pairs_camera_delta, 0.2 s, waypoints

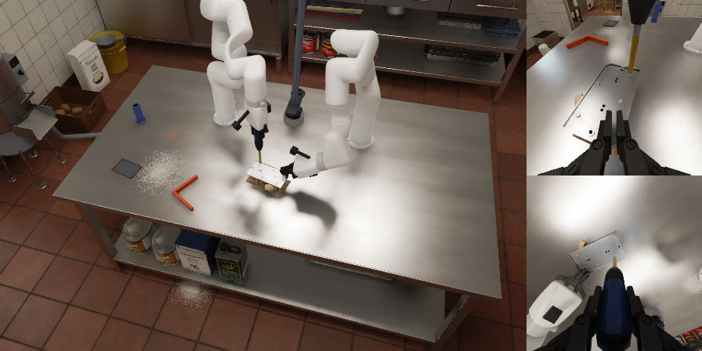R -21 -172 1656, 4 66 75, -58 -60 55, 32. L 97 -22 1753, -85 21 48, 18 -75 64, 6. Camera 2156, -4 -65 -76

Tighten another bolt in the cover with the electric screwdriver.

R: position x=+18 y=+3 z=-11 rotation rx=-0.2 ry=+0.0 rz=-0.2 grip=-31 | L: position x=+0 y=+0 z=+1 rotation rx=+0.0 ry=+0.1 rz=-0.1 grip=+2
